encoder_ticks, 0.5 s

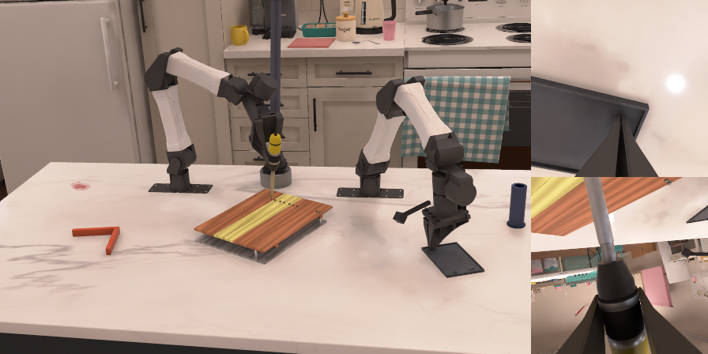R joints 75 -10 119 17 127 24, 244 46 940, 75 47 -47, -53 85 0, 32. L joints -30 31 88 60 95 86, 418 473 776, -4 8 -100, -90 -44 0, 1. Camera 2036 417 1634, -90 -20 -38, -19 98 -6
2901,1937,3402,2236,3495,2319,32,1708,2401,3054,2736,3130,3031,1

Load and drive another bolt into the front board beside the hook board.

2951,1876,3503,2121,3567,2290,27,1708,2401,3054,2736,3130,3031,0
